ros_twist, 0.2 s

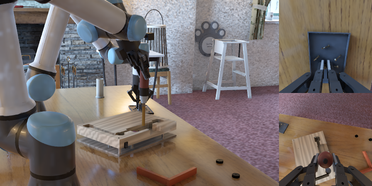R 422 -72 272, 46 9 -88, 19 -98 0, 33. L 569 380 28, -1 -1 -100, 100 -9 -1, 7. Camera -56 -1439 525, 32 92 -22, 95 -32 2

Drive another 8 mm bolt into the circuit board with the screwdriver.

right_twist: {linear: {x: 0.000, y: 0.000, z: 0.000}, angular: {x: 0.00, y: 0.00, z: 0.00}}
right_gripper: {position: 0.023}
left_twist: {linear: {x: 0.000, y: 0.000, z: -0.005}, angular: {x: 0.00, y: 0.00, z: 0.00}}
left_gripper: {position: 0.000}
